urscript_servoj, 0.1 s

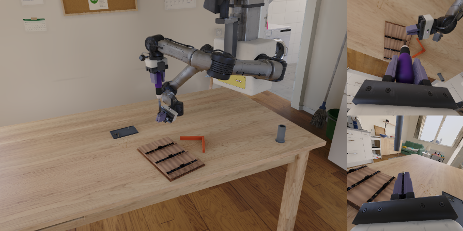R joints 32 39 -66 119 -46 -49 65, 519 -98 138, 94 33 7, 28 -89 37, 2. L joints 103 4 -82 74 101 -102 -16, 529 -68 360, 1 -1 -100, -100 -2 -1, 34. Torso joints 433. Base. Camera 1193 999 763, -52 -74 -43, -81 59 -4
servoj([0.5648, 0.6855, -1.1475, 2.0846, -0.8057, -0.8523, 1.1409]) # right
rq_move(250) # right
servoj([1.8005, 0.0642, -1.4320, 1.2956, 1.7548, -1.7722, -0.2851]) # left
rq_move(163) # left
set_torso([0.433])
set_base([0.000, 0.000, 0.0000])

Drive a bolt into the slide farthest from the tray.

servoj([0.5459, 0.6719, -1.1206, 2.0928, -0.7541, -0.8503, 1.2467]) # right
rq_move(254) # right
servoj([1.7998, 0.0206, -1.4399, 1.2794, 1.7542, -1.7582, -0.2599]) # left
rq_move(251) # left
set_torso([0.435])
set_base([0.000, 0.000, 0.0001])
